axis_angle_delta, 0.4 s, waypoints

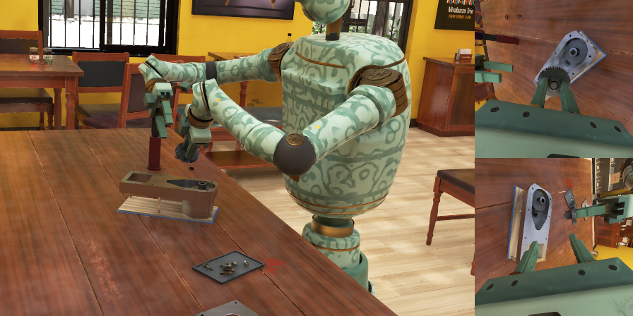R 472 -204 984, 1 75 -66, 0 66 75, 60. L 454 -58 964, -3 -59 -80, 7 80 -59, 25. Base. Camera 1017 1432 1423, -41 -87 -29, -91 41 8

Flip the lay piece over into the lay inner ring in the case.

right position: -0.5 -7.3 -2.4; rotation: -1.00 0.01 0.01 25.6
left position: -1.2 -3.8 -2.8; rotation: 1.00 -0.01 -0.07 25.8; gripper: 0.0
base: 0.0 0.0 0.0
